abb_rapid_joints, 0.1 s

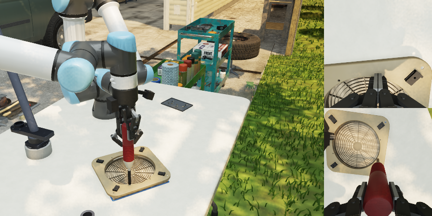R joints 28 4 101 106 89 -30, 450 -60 245, 1 1 -100, 85 -53 0, 35. L joints 29 6 132 138 90 -16, 353 105 53, 1 0 -100, 70 71 0, 0. Camera 871 -792 732, -35 83 -44, 92 39 1
T_ROB_R: MoveAbsJ [27.8,4.3,100.9,105.7,89.4,-30.2], vmax, fine, tool0;
T_ROB_R: g_MoveTo 35.5;
T_ROB_L: MoveAbsJ [29.0,6.3,131.9,138.4,90.2,-15.7], vmax, fine, tool0;
T_ROB_L: g_MoveTo 0.0;

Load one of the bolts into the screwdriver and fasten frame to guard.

T_ROB_R: MoveAbsJ [27.9,4.3,99.2,103.6,89.6,-30.1], vmax, fine, tool0;
T_ROB_R: g_MoveTo 25.7;
T_ROB_L: MoveAbsJ [28.9,7.2,132.6,139.7,90.0,-15.9], vmax, fine, tool0;
